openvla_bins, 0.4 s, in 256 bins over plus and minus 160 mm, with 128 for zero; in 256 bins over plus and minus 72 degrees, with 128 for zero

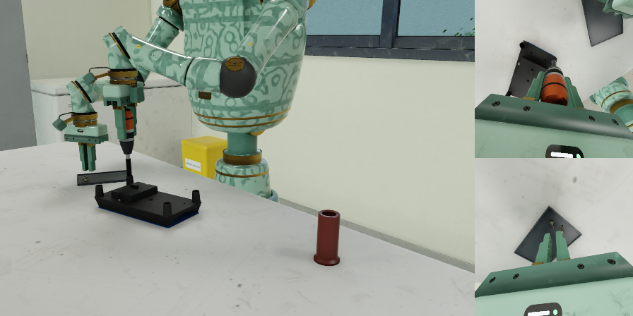R -417 24 1294, 0 97 26, -95 -8 30, 10. L -272 -63 1137, 1 97 25, 32 -24 92, 36. Base. Camera 395, 0 -97 -25

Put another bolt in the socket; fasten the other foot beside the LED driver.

128 128 128 128 128 128 24 128 131 129 128 128 128 62 128 128 128
